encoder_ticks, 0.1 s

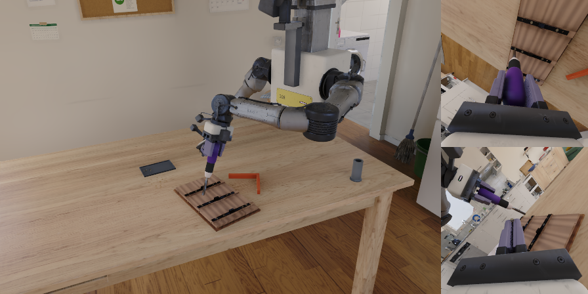R joints 20 37 -45 115 -19 -6 92, 511 -84 138, 70 70 11, 63 -55 -55, 2. L joints 89 28 -87 97 72 -85 -19, 586 85 222, 34 -2 -94, -94 -2 -33, 34. Torso joints 434. Base. Camera 1193 999 763, -52 -74 -43, -81 59 -4
2274,2471,1541,3353,1830,1975,3098,2,3063,2365,1061,3156,2866,1079,1827,34,434,0,0,2048

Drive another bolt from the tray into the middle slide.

2295,2489,1517,3355,1809,1962,3066,0,3092,2319,1082,3105,2938,1022,1807,1,434,0,0,2048
